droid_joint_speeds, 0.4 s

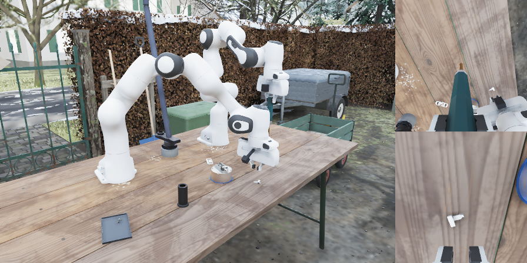R joints 53 39 -14 102 13 41 -61, 559 65 842, -1 0 -100, -100 -5 1, 17. L joints 17 -26 -9 143 -4 63 -97, 461 305 1108, 0 -1 -100, 95 -31 0, 28. Camera 1232 -954 1387, -69 66 -30, 69 72 0

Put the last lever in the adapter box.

[-0.18, 0.23, 0.16, -0.20, -0.11, -0.05, -0.56, 0.78, 0.00, 0.00, 0.00, 0.00, 0.00, 0.00, 0.00, 1.00]
